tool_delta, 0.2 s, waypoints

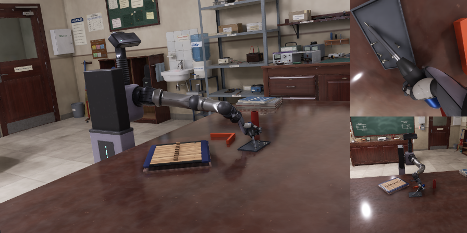R 359 474 1753, 98 14 -16, -10 96 26, 0, tips 13 41 102, 17 49 103, 3 35 103, -10 45 101. Base. Camera 526, -2 20 98, 99 11 0

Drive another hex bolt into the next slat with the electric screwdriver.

R511497500499500500500t499507497i500494498m500501501r500500500 B500500500
